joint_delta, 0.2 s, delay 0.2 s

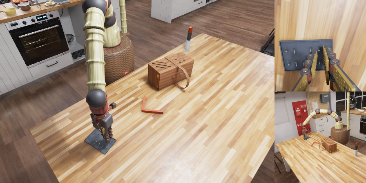R joints 40 46 25 61 0 47 36, 589 -459 809, -1 1 -100, 97 25 -1, 14. Torso joints 225. Base. Camera 1090 -685 1587, -55 49 -67, 68 73 -2

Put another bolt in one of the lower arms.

R502512503493497486500500 B500500500
